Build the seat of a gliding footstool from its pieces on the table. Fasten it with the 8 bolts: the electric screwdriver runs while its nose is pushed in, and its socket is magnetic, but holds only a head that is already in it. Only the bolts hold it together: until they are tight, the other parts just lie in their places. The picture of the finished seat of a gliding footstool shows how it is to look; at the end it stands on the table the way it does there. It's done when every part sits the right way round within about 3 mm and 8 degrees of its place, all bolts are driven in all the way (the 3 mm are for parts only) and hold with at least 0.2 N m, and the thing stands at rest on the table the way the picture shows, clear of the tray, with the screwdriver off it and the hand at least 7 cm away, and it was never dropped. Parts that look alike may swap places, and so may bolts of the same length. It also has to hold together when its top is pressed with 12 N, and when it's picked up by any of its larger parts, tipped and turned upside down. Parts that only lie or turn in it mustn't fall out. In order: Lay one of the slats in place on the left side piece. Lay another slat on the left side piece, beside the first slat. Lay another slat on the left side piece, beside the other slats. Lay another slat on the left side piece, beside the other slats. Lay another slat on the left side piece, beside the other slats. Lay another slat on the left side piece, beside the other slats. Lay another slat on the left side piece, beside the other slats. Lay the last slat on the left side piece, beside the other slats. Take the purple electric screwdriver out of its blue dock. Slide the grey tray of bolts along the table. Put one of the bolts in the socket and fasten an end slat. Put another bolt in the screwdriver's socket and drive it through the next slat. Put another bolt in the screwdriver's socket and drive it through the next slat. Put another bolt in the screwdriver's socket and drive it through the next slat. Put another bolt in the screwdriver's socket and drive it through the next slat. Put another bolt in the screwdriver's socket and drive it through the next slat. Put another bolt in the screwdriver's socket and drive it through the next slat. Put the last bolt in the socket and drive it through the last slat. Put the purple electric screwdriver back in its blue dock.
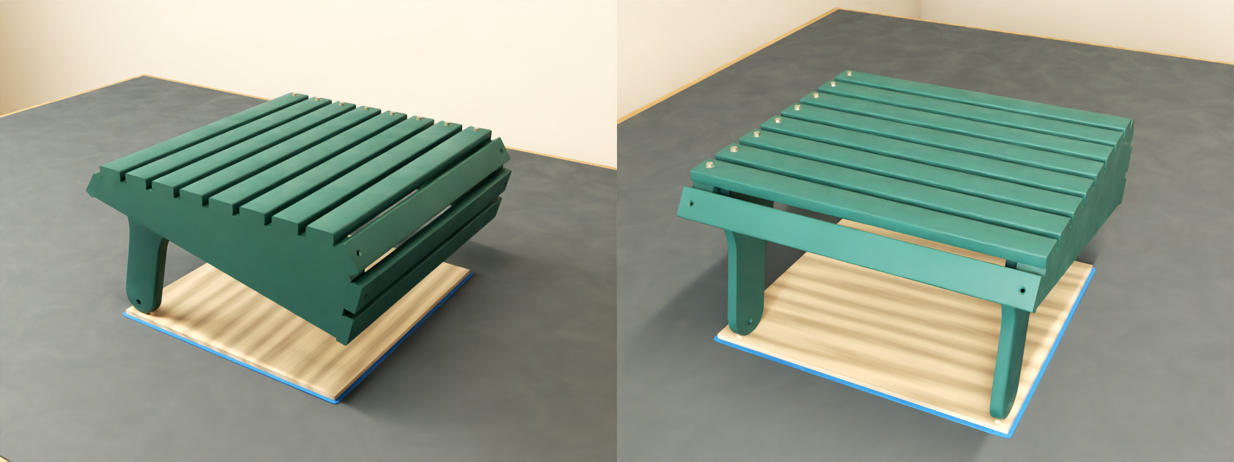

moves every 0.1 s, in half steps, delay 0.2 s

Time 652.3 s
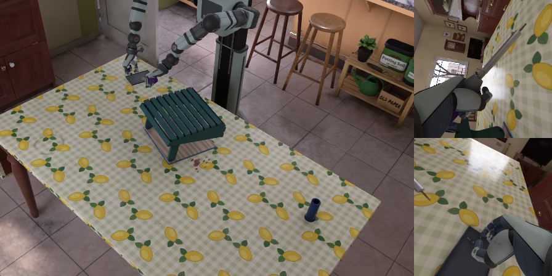C543 R423846751542590486417532454003t515528591i515551592m505536562r492534555e437735805 L453827691490584446594525522000t529448587i517470559m504471558r492474554e529739718

L542414452474500485500
L542414452474498485500
L540414451474498485500e524452510
L536414453472500486500
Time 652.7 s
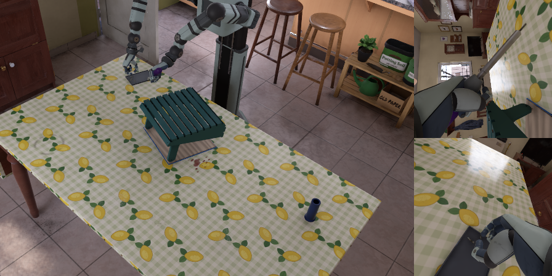C543 R423846751542590486417532454003t515528591i515551592m505536562r492534555e437735805 L461809680499572430597518517000t529448587i517470559m504471558r492474554e533725720

L537414455471500484500
L538414457470500482500
L539420459468500483500m501491491
L537428459468500483500
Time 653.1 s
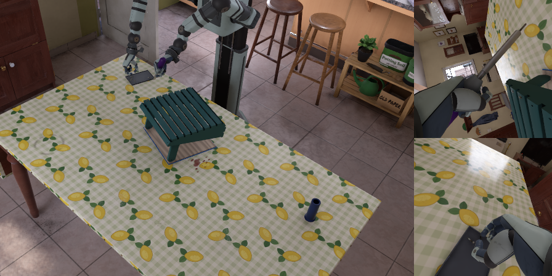C543 R423846751542590486417532454003t515528591i515551592m505536562r492534555e437735805 L469791669506556417598511514000t529448587i517470559m504471558r492474554e538715723

L534442461468498483500
L531456465468498483500e497496506
R501498502 L525472471471500484500
L518486479475500486500
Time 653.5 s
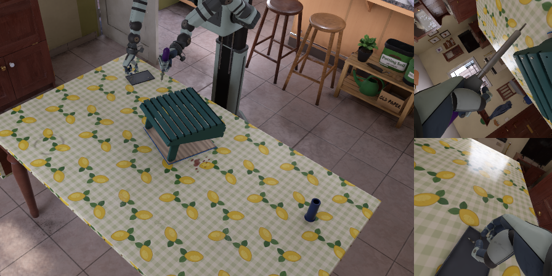C543 R423846751542590486417532454003t515528591i515551592m505536562r492534555e437735805 L476776660512534407599501513000t529448587i517470559m505471558r492474554e541708728

L513504486480500488500
L510518493486500491500i500492488m499491491
L507526496491500496500
L506526499
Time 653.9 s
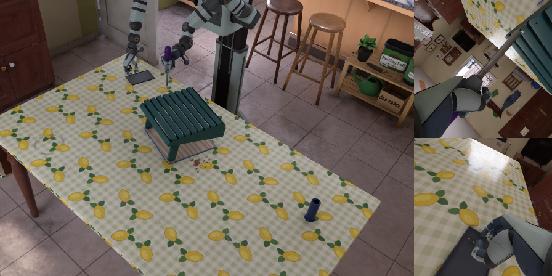C543 R423846751542590486417532454003t515528591i515551592m505536562r492534555e437735805 L480772655515514402599493514000t529448587i517470559m505471558r492474554e539709728

L505518502
L504506503
L504500503
Li501492489
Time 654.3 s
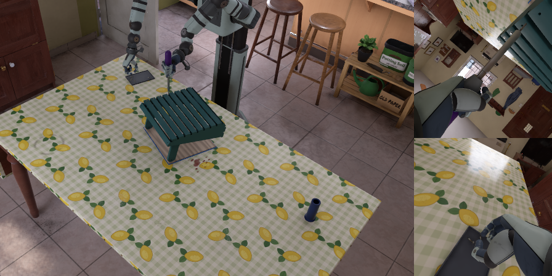C543 R423846751542590486417532454003t515528591i515551592m505536562r492534555e437735805 L481777654515509402599492514000t529448587i516470559m504471558r492474554e536713727

hold
hold
hold
Li502492488m501491492
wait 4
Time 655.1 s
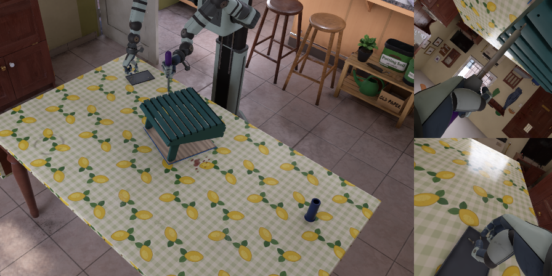C543 R423846751542590486417532454003t515528591i515551592m505536562r492534555e437735805 L481778654515509402599492514000t529448587i517470559m505471558r492474554e535714727

hold
hold
Lm499491491
hold
Li501492489
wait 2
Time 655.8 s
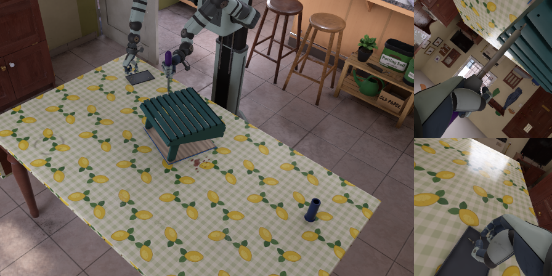C543 R423846751542590486417532454003t515528591i515551592m505536562r492534555e437735805 L481778654515509402599492514000t529448587i517470559m504471558r492474554e535714727

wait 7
Lm501491491
hold
hold
hold
Lr499491489
hold
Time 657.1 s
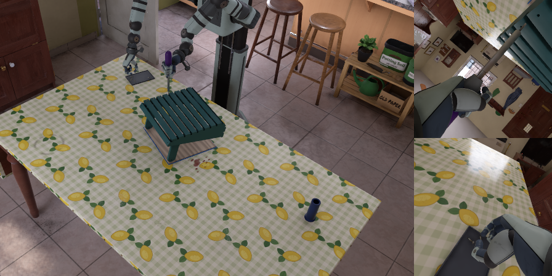C543 R423846751542590486417532454003t515528591i515551592m505536562r492534555e437735805 L481778654515509402599492514000t529448587i517470559m505471558r492474554e535714727

hold
Lm499491491
hold
Li500492489
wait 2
